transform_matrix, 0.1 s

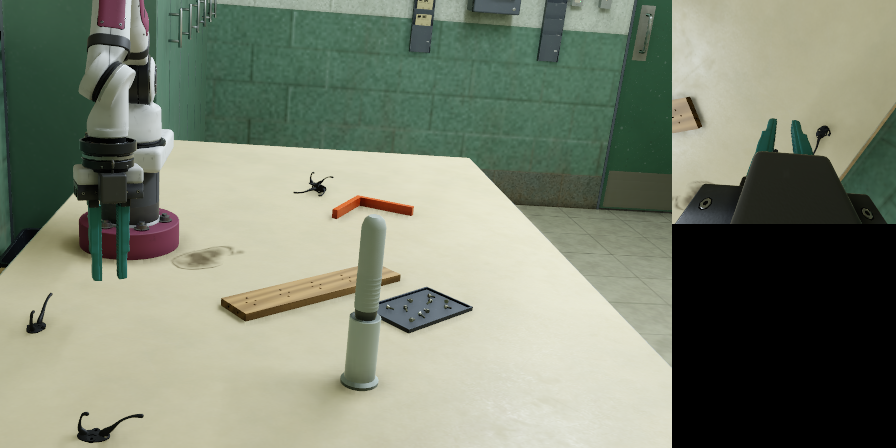R 36 -357 852, 1 -7 -100, -94 -35 1, 20. Camera 238 -1351 1252, 9 95 -31, 99 -7 8
matrix: 0.354 -0.935 0.015 0.036 -0.933 -0.354 -0.068 -0.357 0.069 0.010 -0.998 0.852; gripper: 0.020

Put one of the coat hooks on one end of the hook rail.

matrix: 0.196 -0.981 -0.003 0.006 -0.979 -0.195 -0.059 -0.358 0.057 0.014 -0.998 0.849
